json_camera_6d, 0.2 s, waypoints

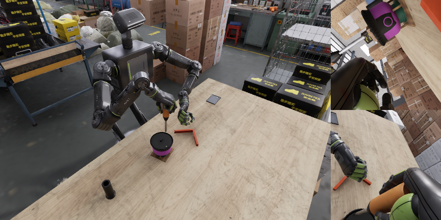R 4 4 923, 1 76 65, 99 -10 9, 28, tips 15 24 124, 24 67 125, 6 67 125, -10 43 56, -21 41 51. L 154 79 1072, 61 60 -52, 79 -38 48, 2, tips 17 -35 106, 18 -60 108, 6 -44 74, -10 -40 66, -21 -39 59. Base. Camera 884, -1 -77 -64
{"right": {"position": [0.004, 0.004, 0.923], "rotation": [-0.136, -0.647, 0.750, 0.991, -0.099, 0.095], "gripper": 0.028, "thumb": [0.015, 0.024, 0.124], "index": [0.024, 0.067, 0.125], "middle": [0.006, 0.067, 0.125], "ring": [-0.010, 0.043, 0.056], "little": [-0.021, 0.041, 0.051]}, "left": {"position": [0.154, 0.079, 1.072], "rotation": [-0.092, 0.698, 0.710, 0.790, -0.383, 0.479], "gripper": 0.002, "thumb": [0.017, -0.035, 0.106], "index": [0.018, -0.060, 0.108], "middle": [0.006, -0.044, 0.074], "ring": [-0.010, -0.040, 0.066], "little": [-0.021, -0.039, 0.059]}, "base": [0.000, 0.000, 0.000]}

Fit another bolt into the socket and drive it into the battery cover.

{"right": {"position": [0.004, 0.010, 0.932], "rotation": [-0.136, -0.647, 0.750, 0.991, -0.099, 0.095], "gripper": 0.013, "thumb": [0.016, 0.045, 0.118], "index": [0.022, 0.056, 0.122], "middle": [0.006, 0.057, 0.121], "ring": [-0.010, 0.043, 0.056], "little": [-0.021, 0.041, 0.052]}, "left": {"position": [0.154, 0.079, 1.072], "rotation": [-0.093, 0.699, 0.709, 0.790, -0.382, 0.480], "gripper": 0.002, "thumb": [0.017, -0.035, 0.106], "index": [0.018, -0.060, 0.108], "middle": [0.006, -0.044, 0.073], "ring": [-0.010, -0.040, 0.066], "little": [-0.021, -0.039, 0.059]}, "base": [0.000, 0.000, 0.000]}
